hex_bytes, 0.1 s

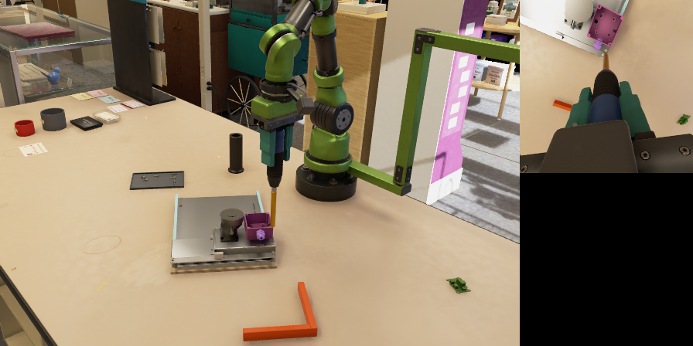R 39 407 919, 0 100 1, 75 -1 66, 32. Camera 658, 1 44 90, 100 -2 0

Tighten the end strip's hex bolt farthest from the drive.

8317AE7DA8007FF855FFF
